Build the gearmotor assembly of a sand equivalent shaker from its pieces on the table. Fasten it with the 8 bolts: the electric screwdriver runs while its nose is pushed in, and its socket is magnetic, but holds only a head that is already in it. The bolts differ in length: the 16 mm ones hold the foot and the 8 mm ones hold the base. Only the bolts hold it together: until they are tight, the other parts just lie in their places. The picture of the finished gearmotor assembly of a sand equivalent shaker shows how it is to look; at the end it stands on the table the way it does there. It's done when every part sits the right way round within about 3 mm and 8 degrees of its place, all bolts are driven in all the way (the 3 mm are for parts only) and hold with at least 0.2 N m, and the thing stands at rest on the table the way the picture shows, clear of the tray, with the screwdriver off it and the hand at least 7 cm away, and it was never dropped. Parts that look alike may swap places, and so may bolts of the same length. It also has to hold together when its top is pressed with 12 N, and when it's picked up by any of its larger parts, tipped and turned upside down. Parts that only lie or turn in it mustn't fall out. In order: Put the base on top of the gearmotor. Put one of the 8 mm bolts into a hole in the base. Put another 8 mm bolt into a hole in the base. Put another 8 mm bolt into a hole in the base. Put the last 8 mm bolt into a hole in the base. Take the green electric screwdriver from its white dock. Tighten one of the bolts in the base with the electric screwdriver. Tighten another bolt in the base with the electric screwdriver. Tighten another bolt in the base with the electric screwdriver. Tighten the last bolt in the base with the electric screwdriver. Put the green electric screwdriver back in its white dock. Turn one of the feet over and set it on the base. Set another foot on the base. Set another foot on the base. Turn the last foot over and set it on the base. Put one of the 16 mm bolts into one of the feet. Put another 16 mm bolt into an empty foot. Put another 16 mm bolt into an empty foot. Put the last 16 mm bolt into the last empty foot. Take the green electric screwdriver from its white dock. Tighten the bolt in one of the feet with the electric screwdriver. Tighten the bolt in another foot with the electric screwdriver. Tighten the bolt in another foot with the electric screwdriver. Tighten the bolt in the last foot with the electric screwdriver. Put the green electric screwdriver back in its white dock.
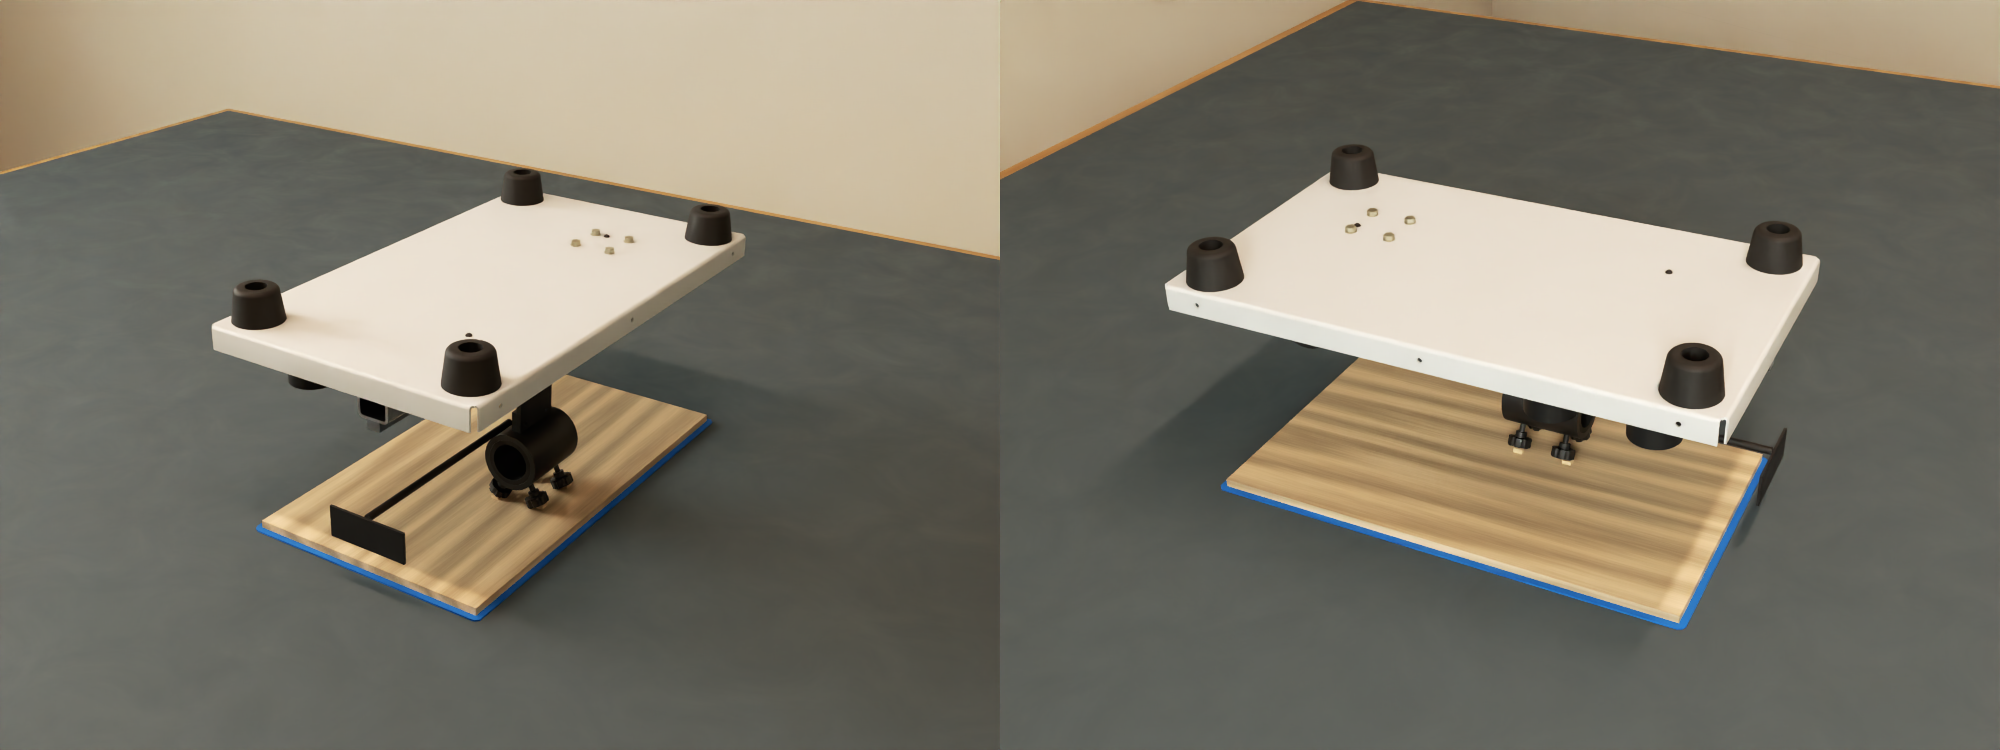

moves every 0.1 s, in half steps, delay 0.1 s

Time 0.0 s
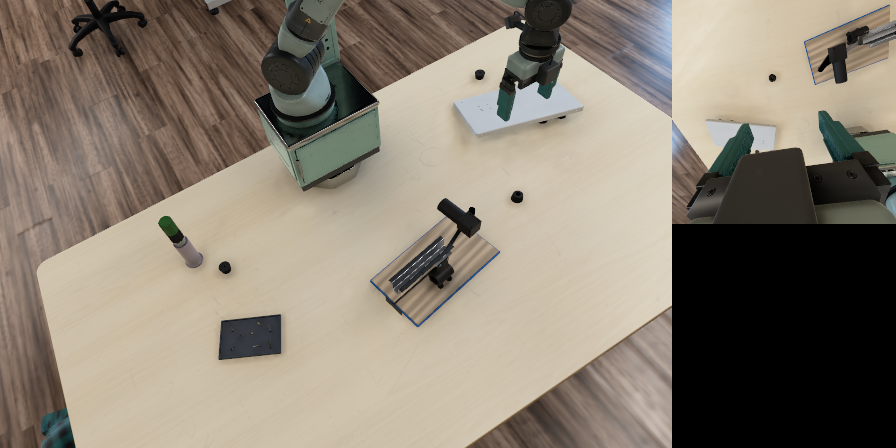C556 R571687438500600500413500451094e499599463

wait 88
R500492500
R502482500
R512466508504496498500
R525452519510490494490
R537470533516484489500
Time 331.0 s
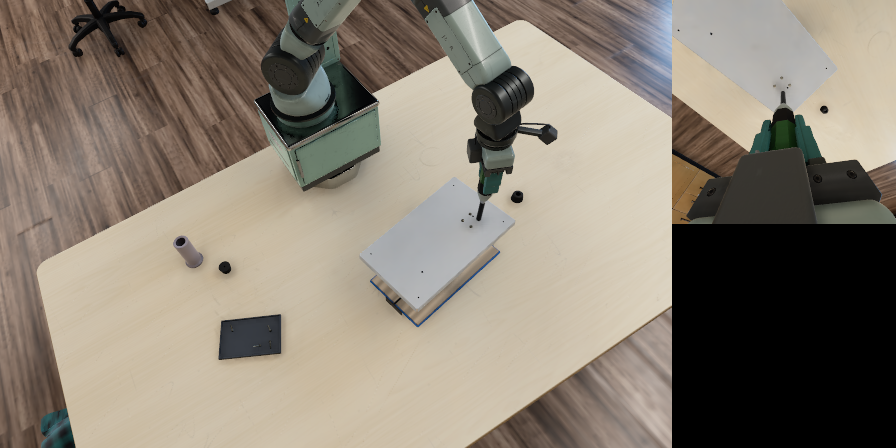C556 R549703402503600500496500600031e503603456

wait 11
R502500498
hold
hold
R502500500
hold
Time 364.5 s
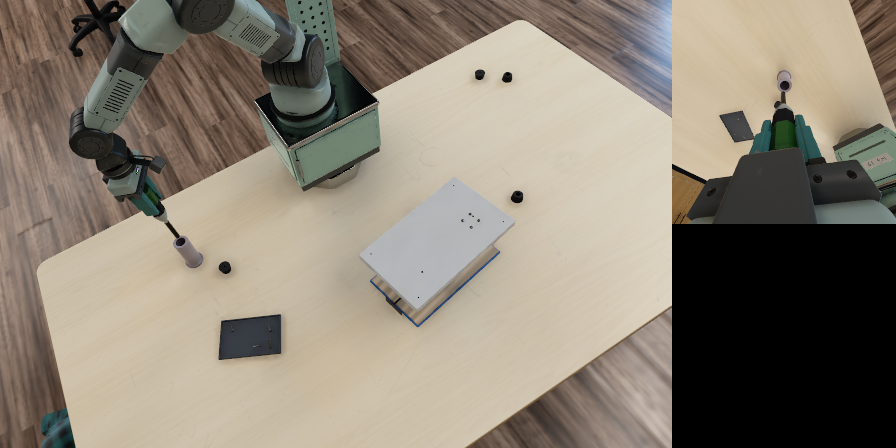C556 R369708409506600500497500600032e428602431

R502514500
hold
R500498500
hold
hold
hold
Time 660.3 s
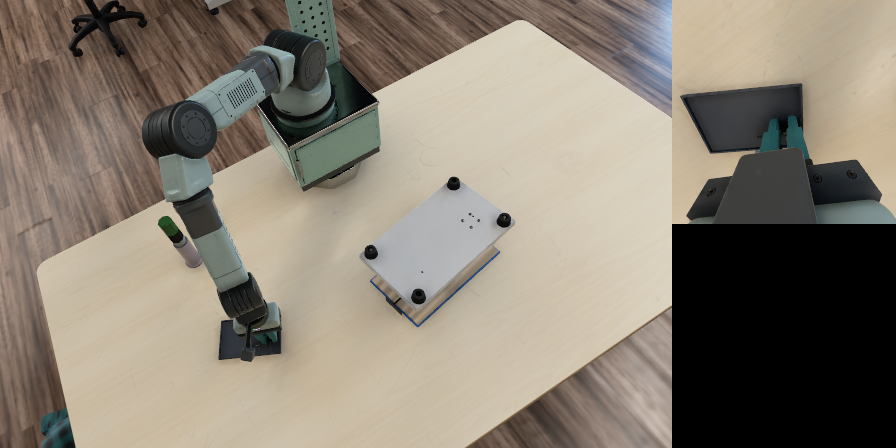C556 R424770353500600500599500515013e409649404

hold
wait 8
R500502502
R500504502
R500504500
R500504500
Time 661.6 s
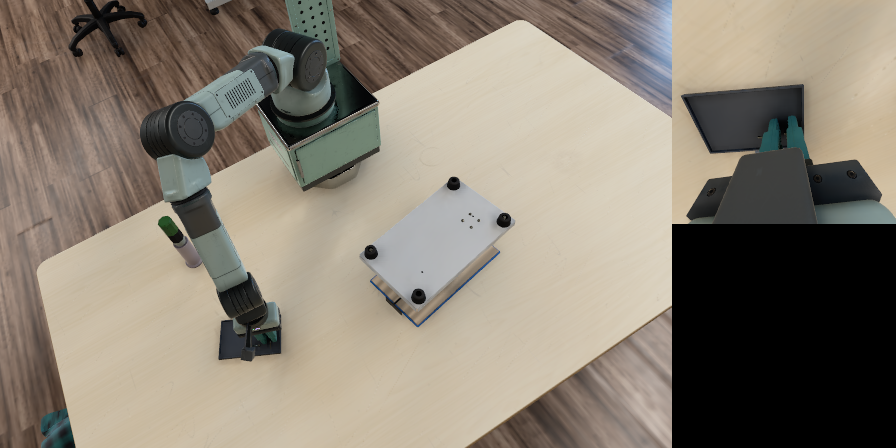C556 R423770353500600500599500516013e408649404

hold
R500502500500500500487
hold
hold
hold
hold
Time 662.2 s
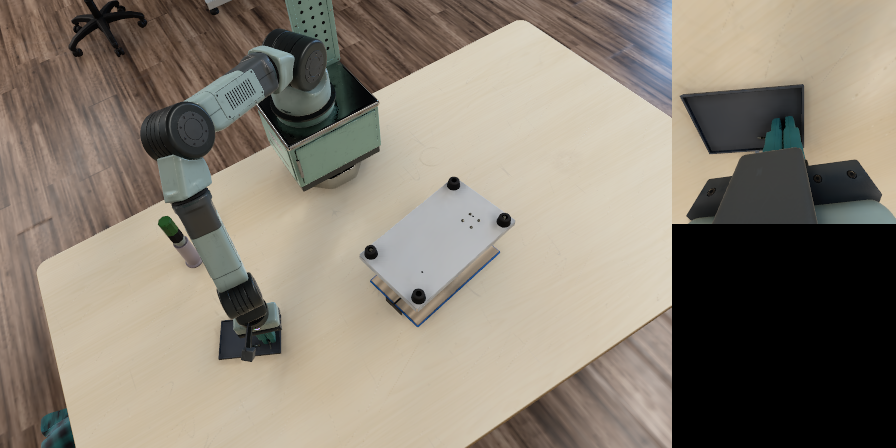C556 R423770353500600500599500516006e408649404

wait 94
R500492502
R500480502
R504456500502504498500
R510434502506510496500
R518424501512518494500
R526426503518526491500
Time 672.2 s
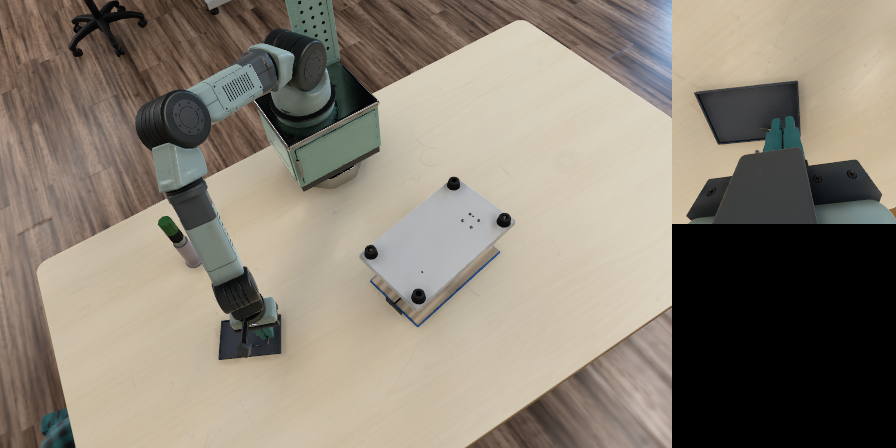C556 R424761353501600502599498512006e408643406

R532432501520530491500
R536438499522530489500
R538444499522530489500
R542446498522528489500
R548448498524526487500
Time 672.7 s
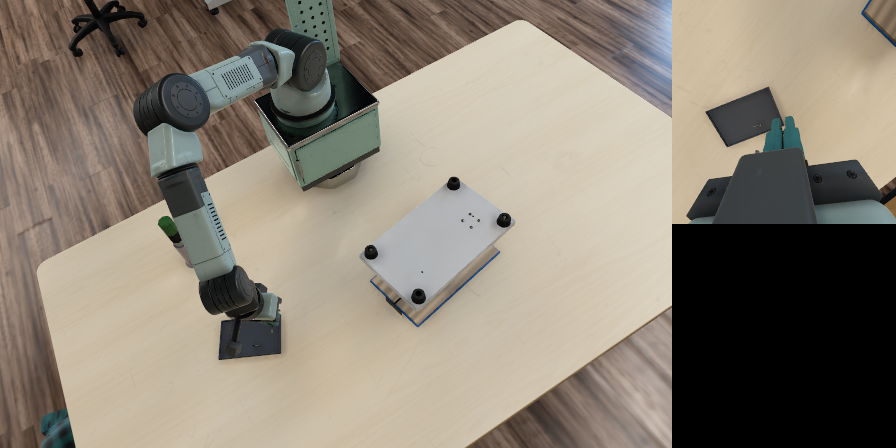C556 R433743353513598518598490484006e410638408

R554448496525526485500
R554454498526524487500
R560458500526524487500
R564458502525522485500
R562460502527520485500
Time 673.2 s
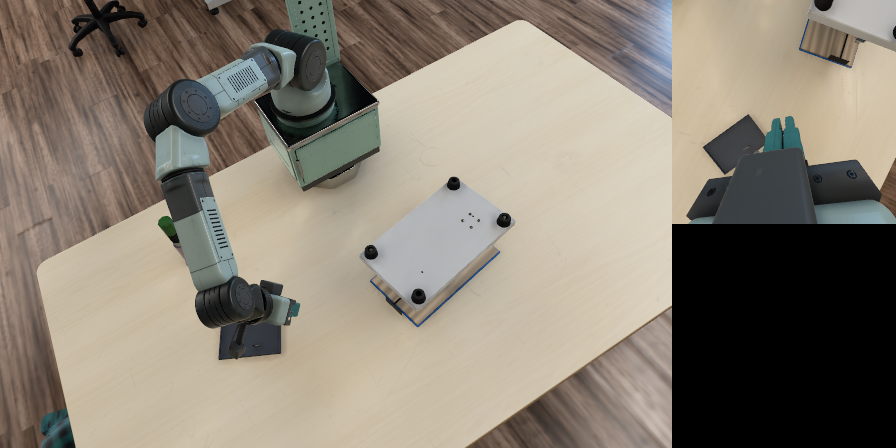C556 R448729353530589534590485458006e414641404

R566462501527520483500
R570466503527520483500
R572468503529518483500
R572472503529516483500
R574472505529514481500
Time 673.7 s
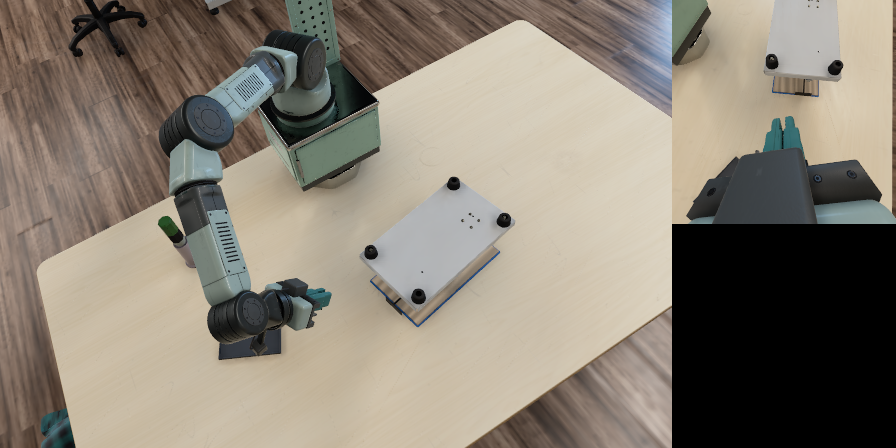C556 R466719353550572548578486439006e419647399

R574474505529512481500
R576478505531512479500
R576482507531510479500
R576488507531508479500
R572492507529508479500
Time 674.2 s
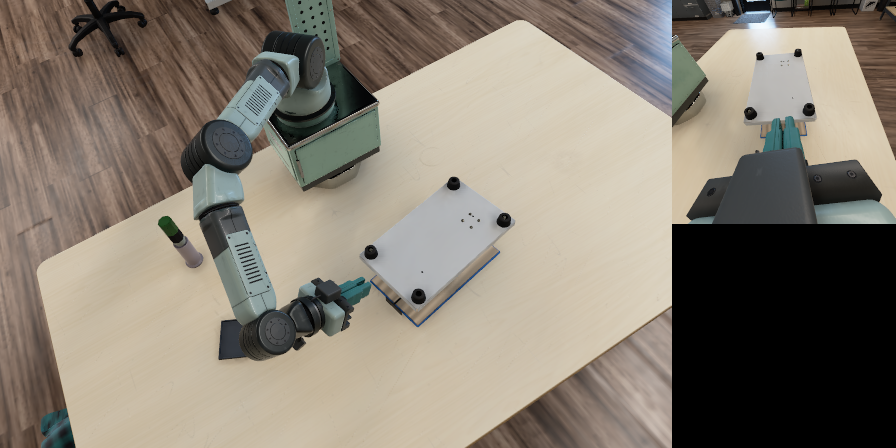C556 R487713355567546558568492427006e426657394

R572500509529506477500
R570510511529504477500
R562528510525502479500
R550544508521502481500
R530544505514502489500
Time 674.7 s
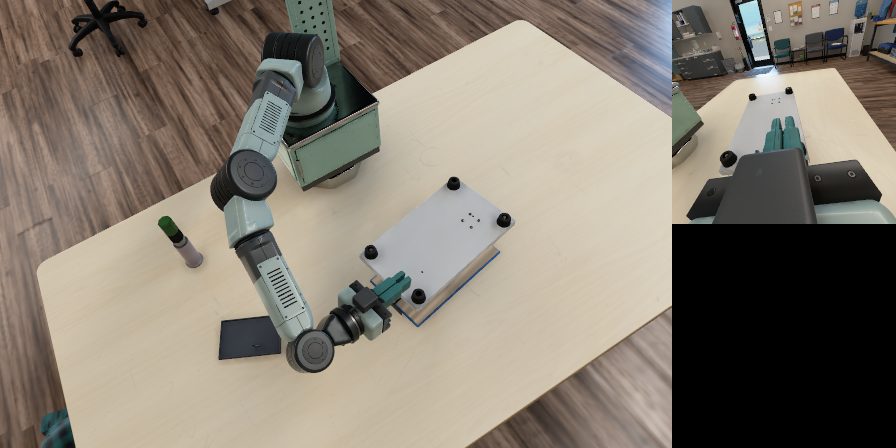C556 R506714357576515564564499423006e434674390

R514538503506500496500
R504530502
R502522500
R502518500
R502516500
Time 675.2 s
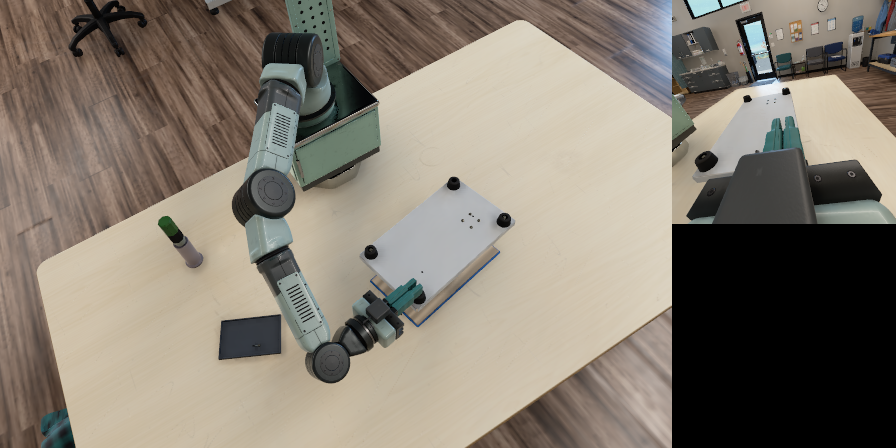C556 R510724358576506564564501423006e439685390

R502510500
hold
hold
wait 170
R500502500
R502506500
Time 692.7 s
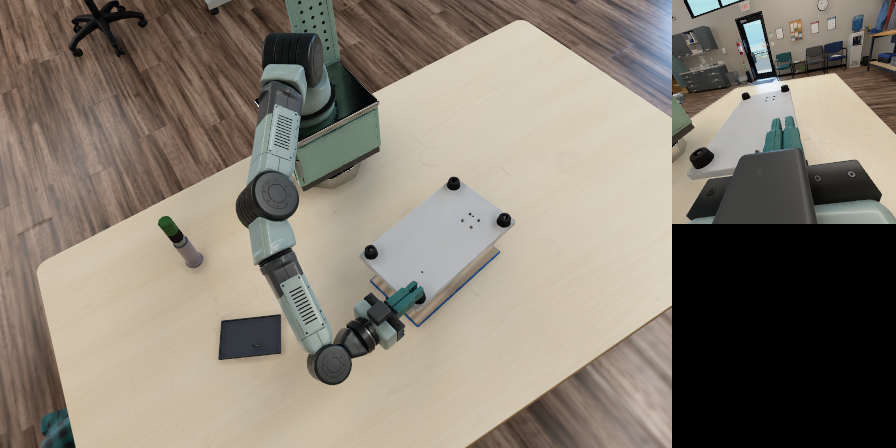C556 R511726358576507564564501423006e440687390

R504510500
R504510498
R502508498
hold
hold
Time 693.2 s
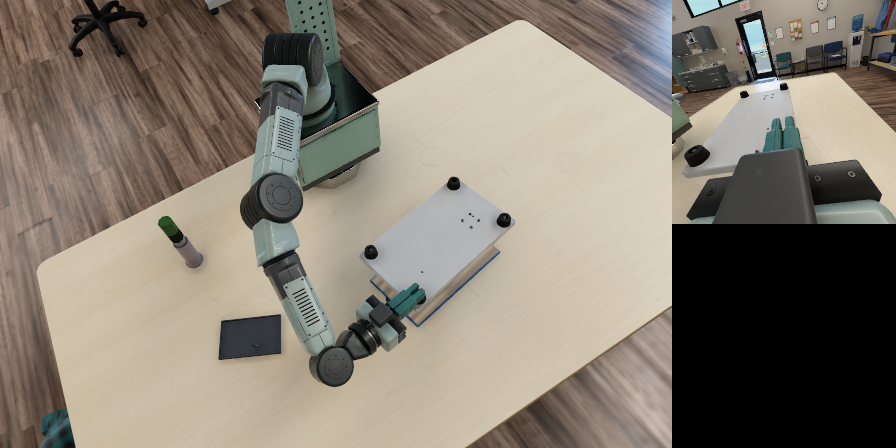C556 R511728358577507564564501423006e442689390

hold
hold
hold
hold
hold
hold
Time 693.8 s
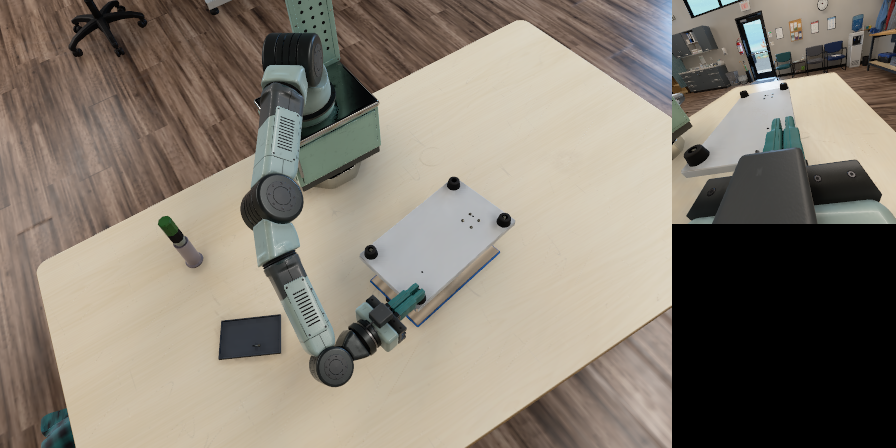C556 R511728358577507564564501423006e442689390

hold
hold
hold
hold
hold
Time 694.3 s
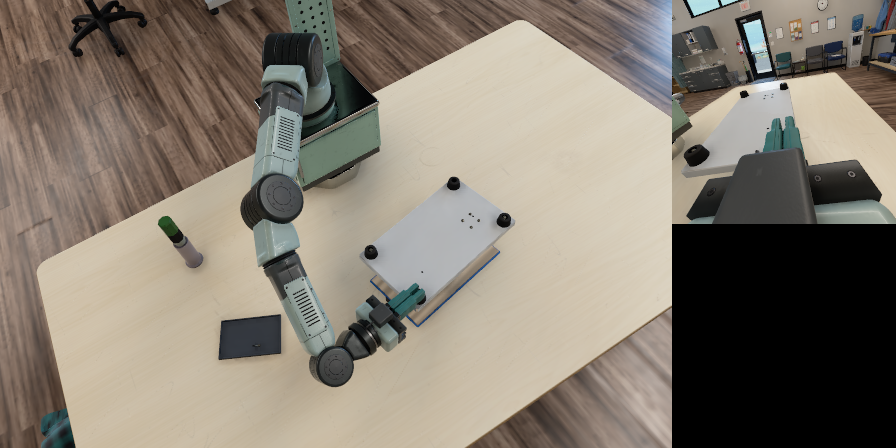C556 R511728358576507564564501423006e442689390

hold
hold
hold
hold
hold
hold
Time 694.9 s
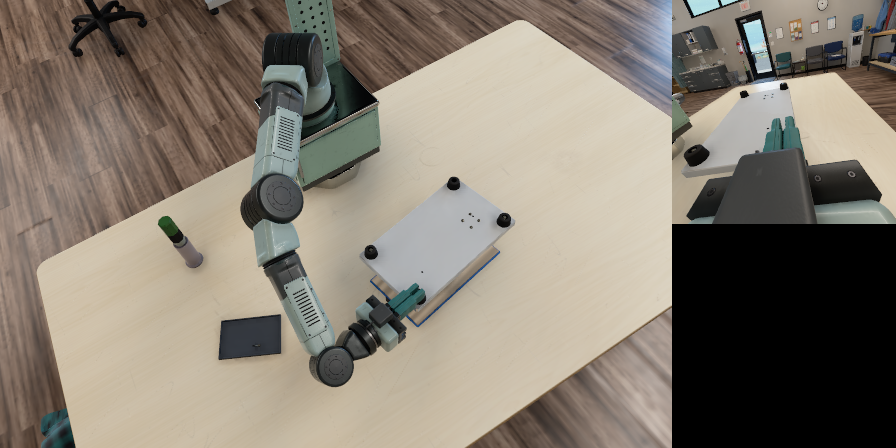C556 R511728358577507564564501423006e442689390

hold
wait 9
R500500502
R498500504
hold
hold
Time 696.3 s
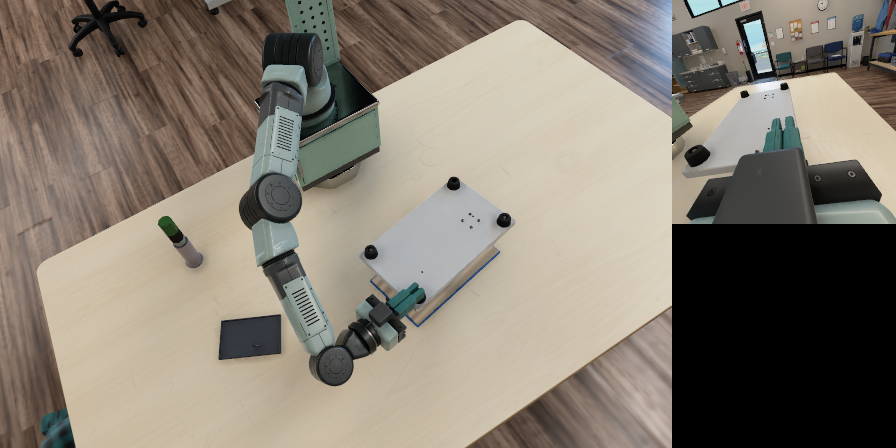C556 R511728358576507564564501423006e441689390

hold
hold
hold
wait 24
R500500502500500500514
R500500502500500500504
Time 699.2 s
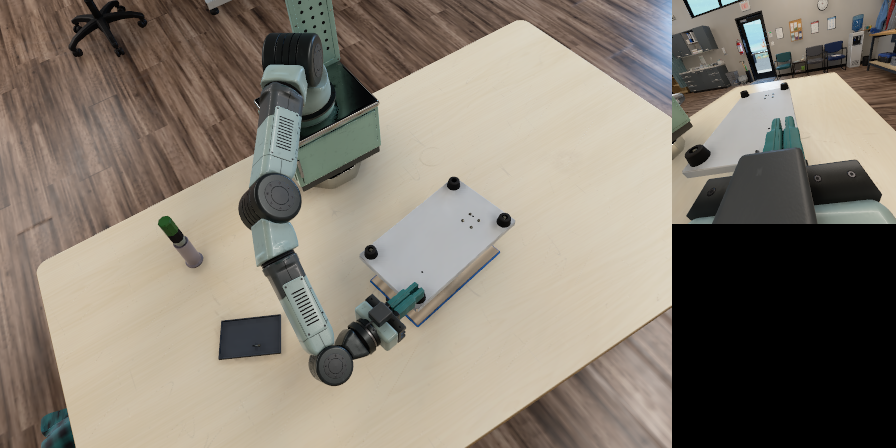C556 R511728358576507564564501423006e441688390

hold
hold
hold
hold
hold
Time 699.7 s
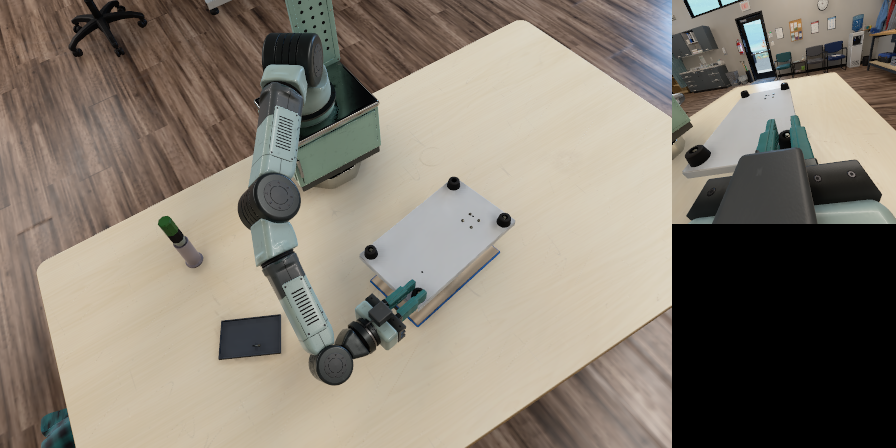C556 R511728359576507564564501423020e441688390

hold
hold
hold
hold
hold
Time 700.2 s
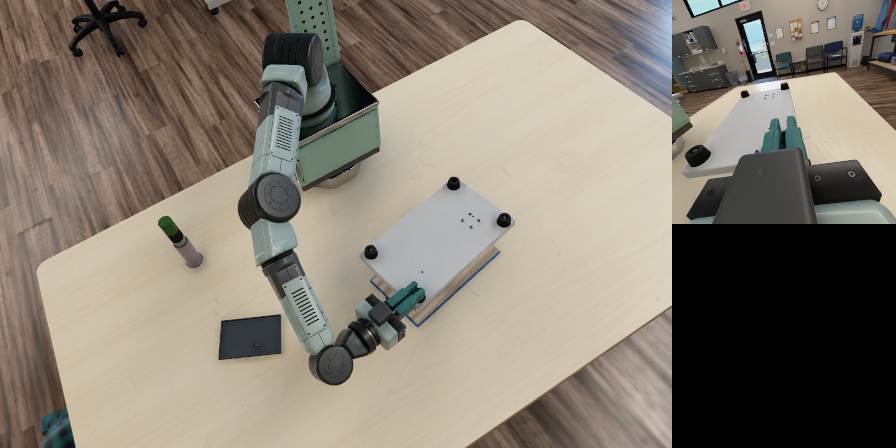C556 R511728359576507564564501423010e441688390

hold
hold
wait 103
R500492498
R500480500
R492460496498502504500
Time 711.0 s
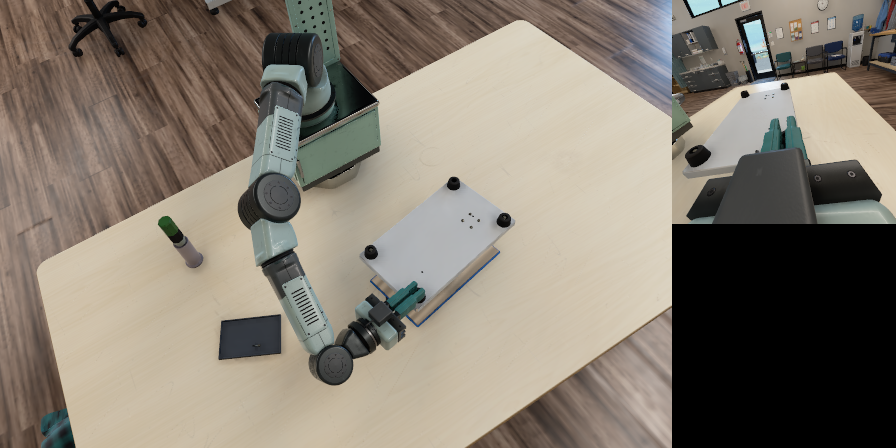C556 R511728359576507564564501423010e441688390

R480442493496504510500
R457446488495508518500
R435462485491510526500
R423476481489512532500
R423488481487512533500
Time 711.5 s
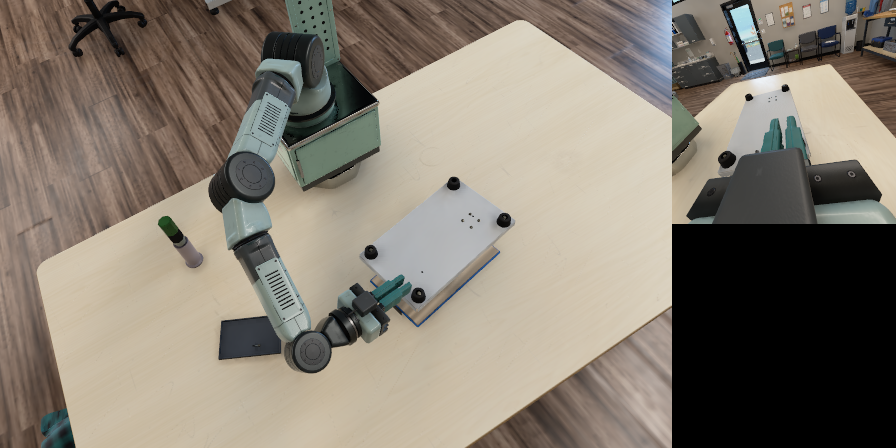C556 R502716356578520559559506420010e430670391

R419502483487514533500
R419514485489514532500
R417516485489512534500
R419516485489512532500
R417522487487512535500
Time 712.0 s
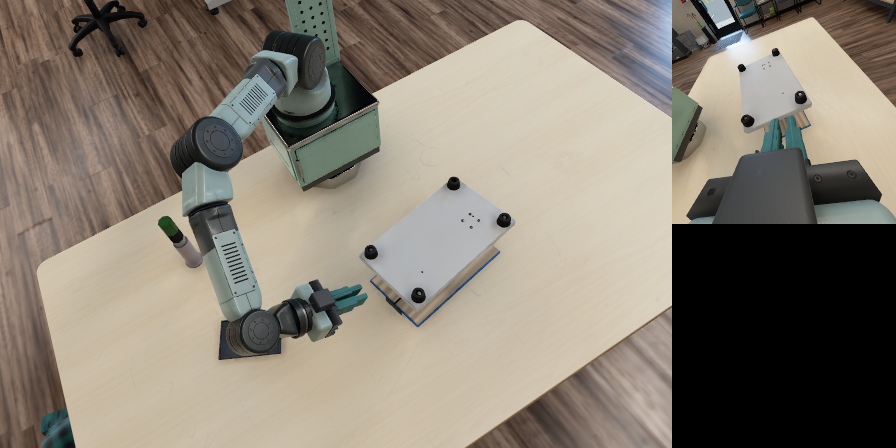C556 R480717351574550546546513412010e420654397

R418526489487512535500
R418532491489514534500
R418538493489514532500
R418542493487512533500
R420542491487512535500
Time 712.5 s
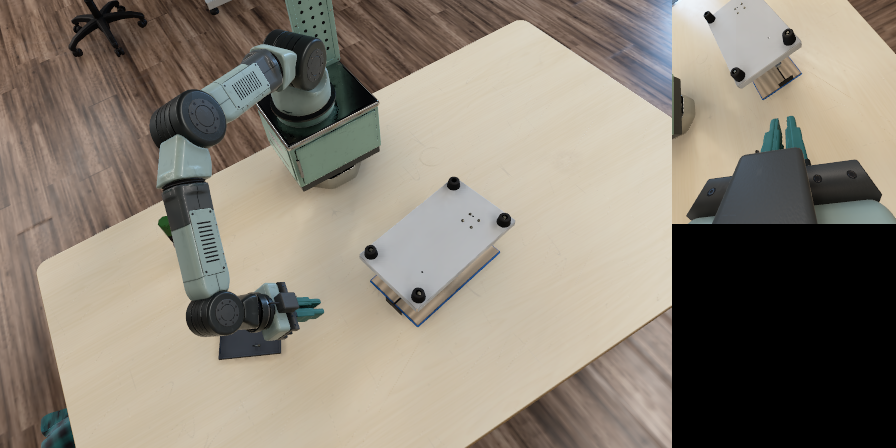C556 R458725349559575530530515406010e415643403

R422544493489514534500
R426548497489514534500
R428554499487512535500
R434560501487512533500
R438566500489514534500
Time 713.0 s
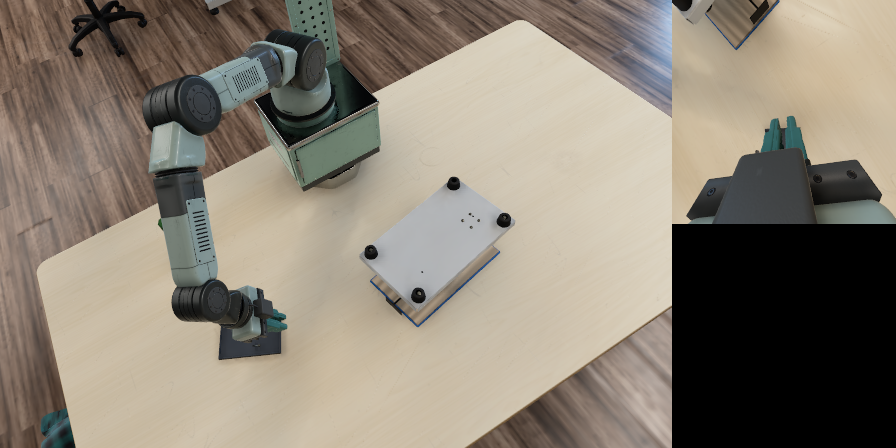C556 R437738347535592515514511402010e415637405

R442566498489514534500
R450568498487512533500
R460572502489512530500
R476568501493508524500
R492556498495504514500
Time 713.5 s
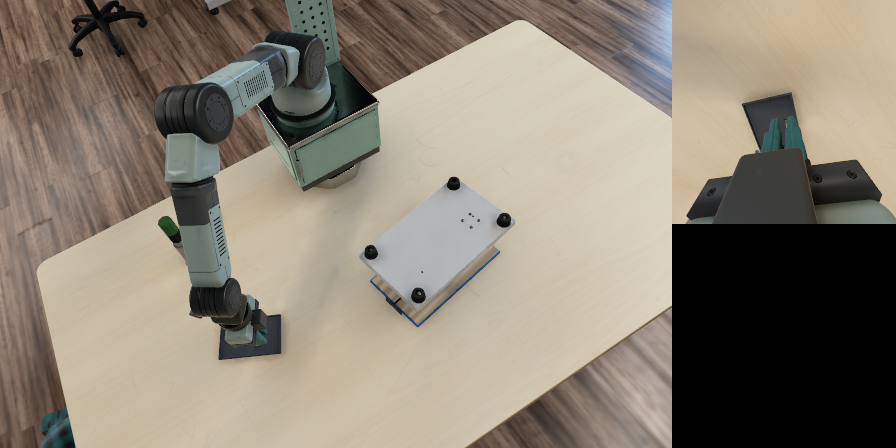C556 R422757347507600503499503400010e422639402

R498544500
R500530502500502502500
R500516500
hold
hold
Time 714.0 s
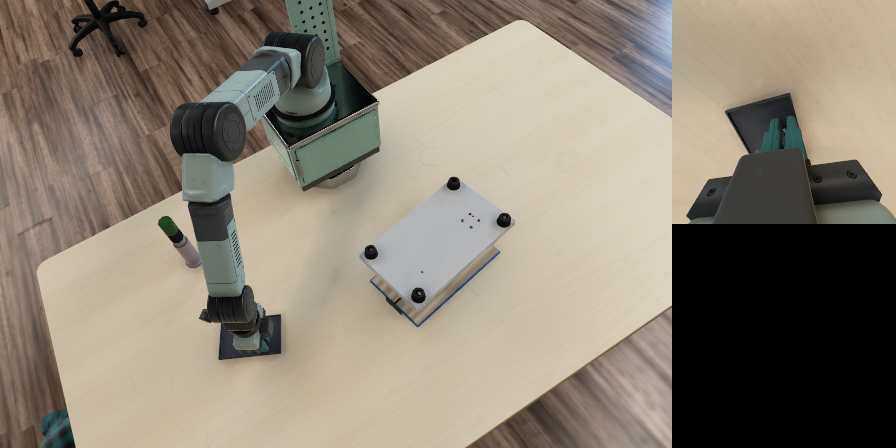C556 R421767347500600501496501400010e425645398

R500500500
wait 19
R500504502
R502510504498502500500
R502512504
R500510502
R500508502
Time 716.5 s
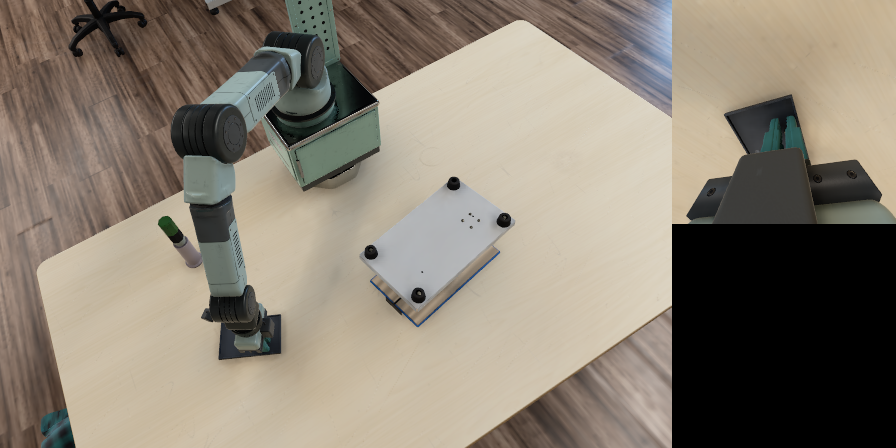C556 R421769348500600500495500400010e425645398

R500506502
R500504502
R498502500
R498502500
hold
hold
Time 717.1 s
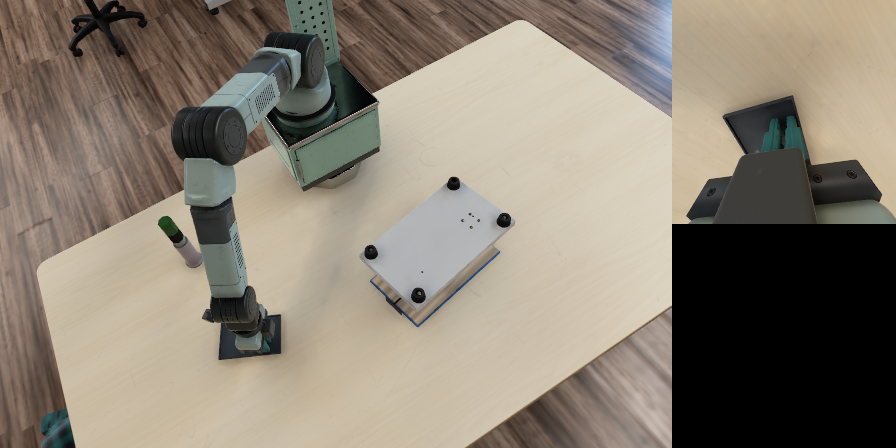C556 R421770348500600500495500400010e425646397

hold
hold
hold
hold
hold
R500502500500500500490
hold
hold
hold
R500502500
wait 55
R500500500
R500490500
R502476500
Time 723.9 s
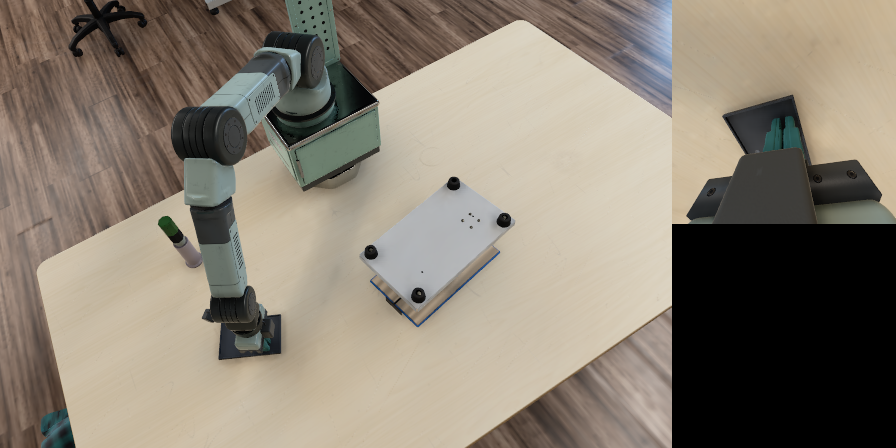C556 R421770348500600500495500400006e425646397

R508450498498502498500
R518426495496506496500
R542420498492512492500
R566422499486518489500
R580426497481524485500
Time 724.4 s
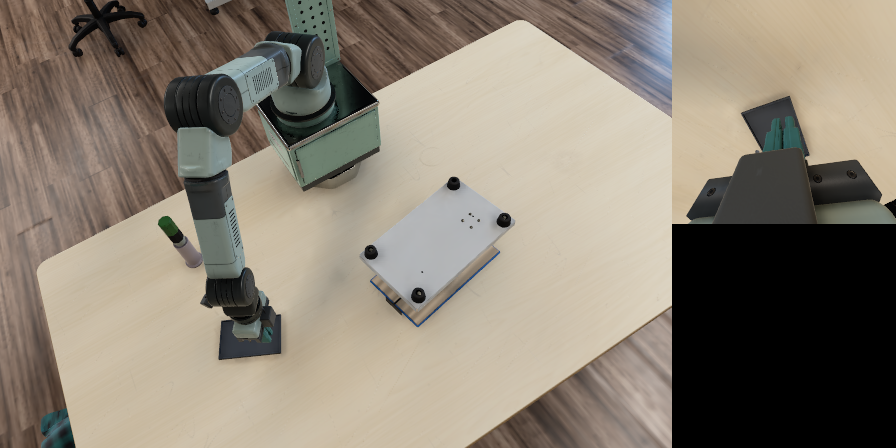C556 R427753348504600494489495401006e426634402

R586432497481526483500
R592438502483528483500
R596446508485530483500
R597452514485530483500
R591458518485530485500
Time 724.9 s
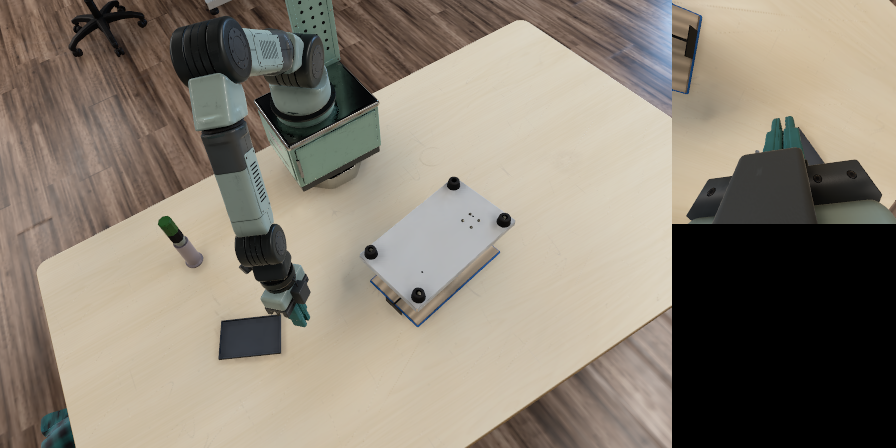C556 R452736349515596475461483409006e434617412

R595460522485530485500
R595464526487530484500
R595464532487530484500
R591462536485530485500
R590464541485530487500
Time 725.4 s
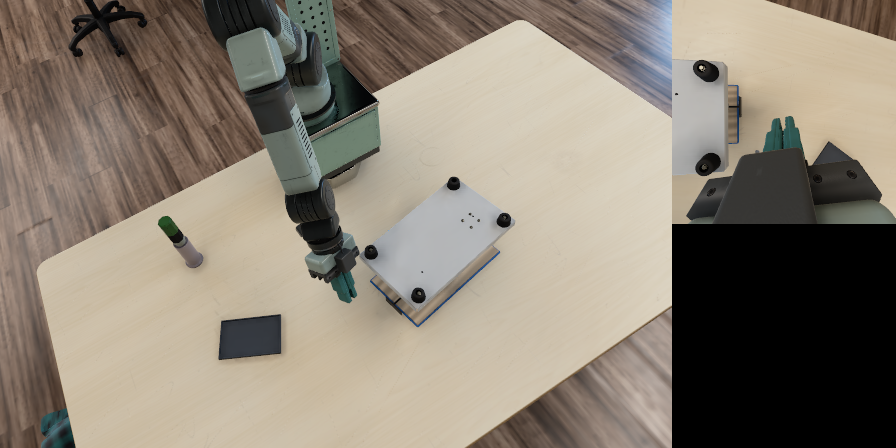C556 R478726356518589458434479427006e449606421

R590468547483530487500
R592472554481528485500
R590476559481528485500
R586478561479526487500e561492536
R581480565477524487500
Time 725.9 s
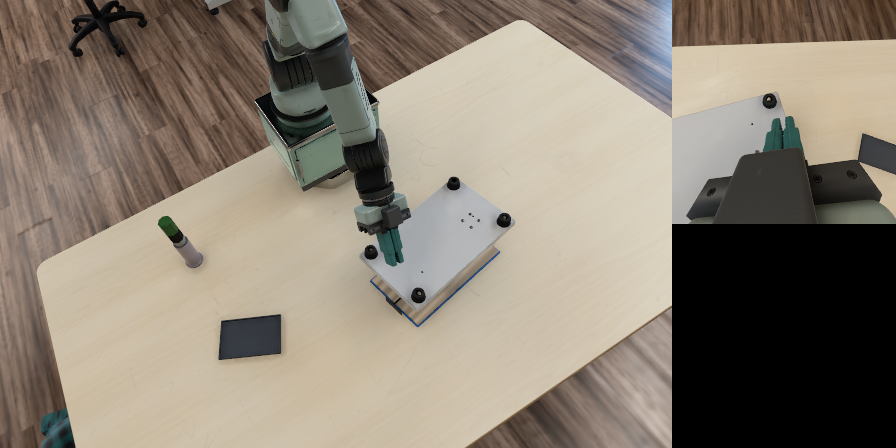C556 R502718370516578439415480452006e469599433

R573480571475522485500
R569480575473520483500
R565482576473518483500
R563484576471516483500
R555488578469512481500
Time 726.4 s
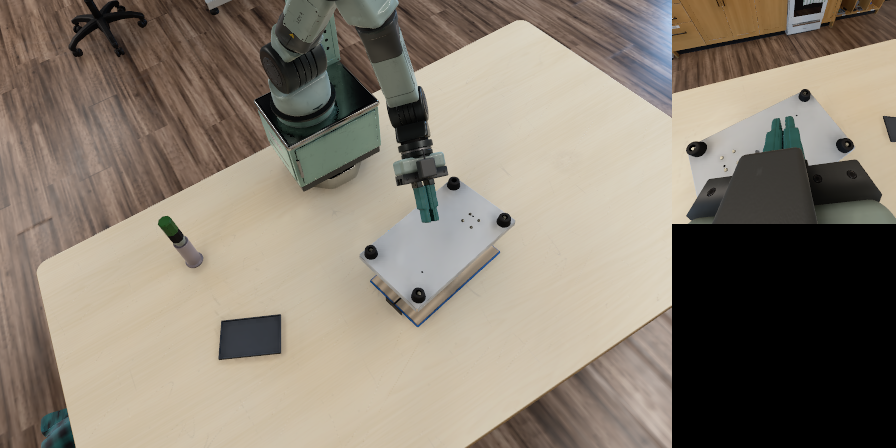C556 R521712391512559420405485474006e485600441

R547492574469510481500
R543498576469508481500
R541502578469506479500
R537508577469502479500
R535516579469500481500
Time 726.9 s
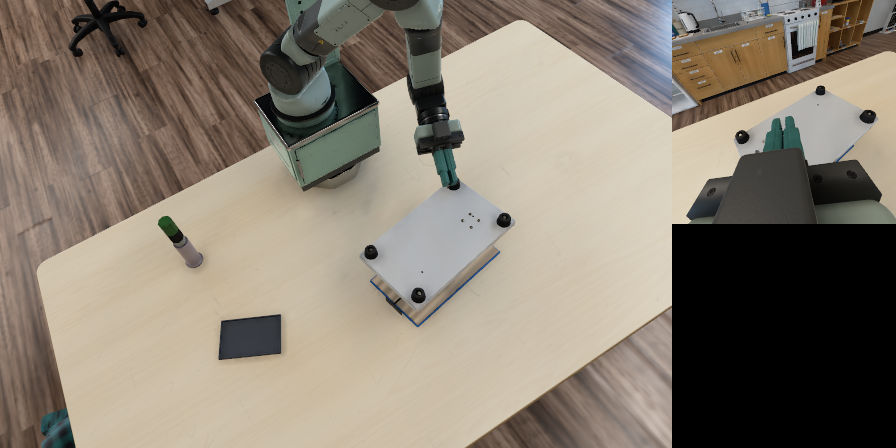C556 R533711412514531406401497485006e510612448

R527532571475498485500e590586555
R518546559484498489500e577578575
R509546536492500494500e553558572
R503538516
R498530504
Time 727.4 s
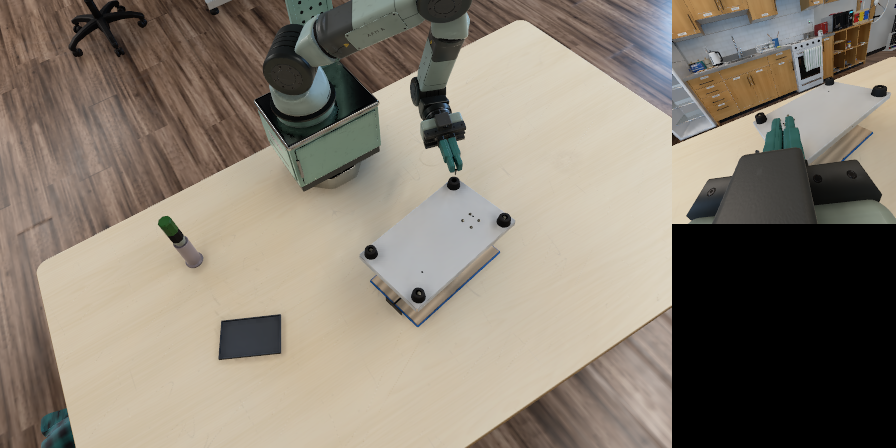C556 R538720427517513402401505484006e531633465

R498524502
R500518500
R502514498
R502508498
hold
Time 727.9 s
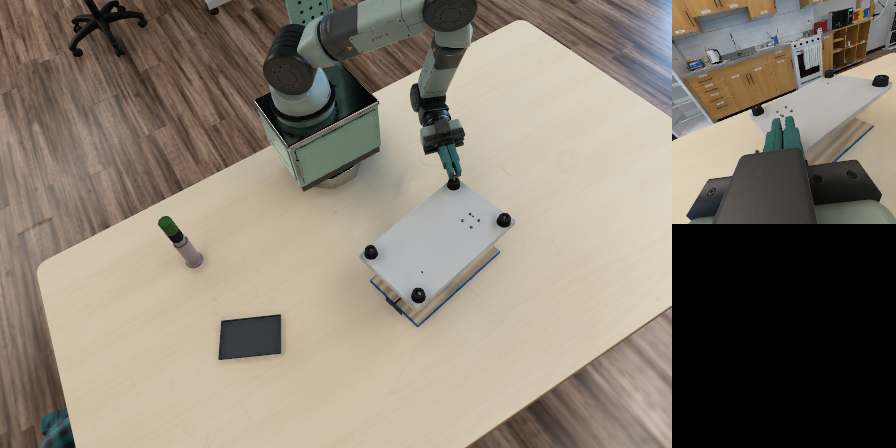C556 R538726427517514402401505484006e534639466

hold
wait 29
R500504500
R498508500
R498510500
R498510500
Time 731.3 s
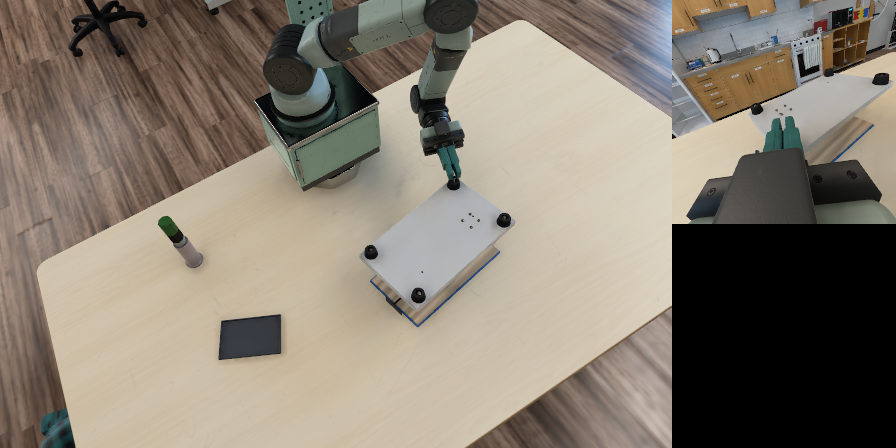C556 R538727427517514402401505484006e535640465

R500508500
R500506502500500500500
R500496500
hold
hold
